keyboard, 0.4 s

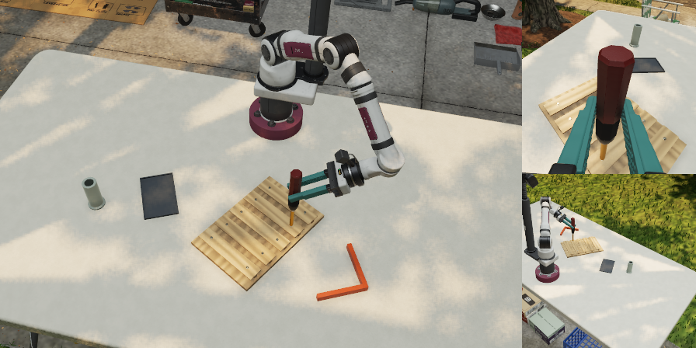R 87 1064 815, -91 42 -4, -5 0 100, 28. Camera 1241, 1 77 63, 100 -1 0

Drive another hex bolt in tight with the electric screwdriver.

> r3 x28
